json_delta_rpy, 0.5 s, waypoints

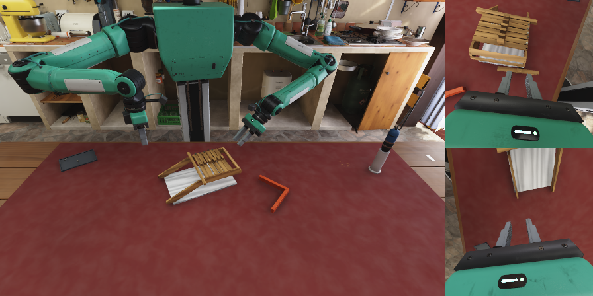R 444 -261 217, -1 0 -100, 99 17 -1, 32. L 391 122 108, 13 -72 -68, -99 -16 -1, 32. Base. Camera 1194 -164 700, -77 21 -60, 25 97 1

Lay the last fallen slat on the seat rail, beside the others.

{"right": {"position": {"x": 0.5, "y": -0.1, "z": -0.5}}, "left": {"position": {"x": -7.5, "y": -5.9, "z": -43.9}, "rotation": {"roll": -7.5, "pitch": -1.3, "yaw": 0.4}}}
